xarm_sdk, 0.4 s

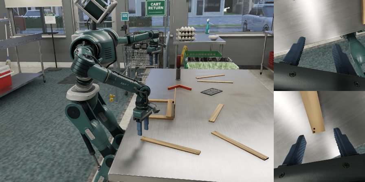R 375 -403 51, 0 0 -100, -37 -93 0, 56. L 372 334 234, 1 0 -100, -51 -86 0, 55. Base. Camera 518 -1514 631, -14 94 -32, 99 14 -2
right.set_servo_cartesian([375.2, -402.9, 51.3, -179.9, 0.1, -21.5])
right.set_gripper_position(433)
left.set_servo_cartesian([372.1, 334.0, 234.2, -179.9, -0.3, -30.5])
left.set_gripper_position(428)
base.move(0.0, 0.0, 0.0)

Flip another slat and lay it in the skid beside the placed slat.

right.set_servo_cartesian([394.3, -409.4, 46.3, -179.9, 0.1, -21.5])
right.set_gripper_position(382)
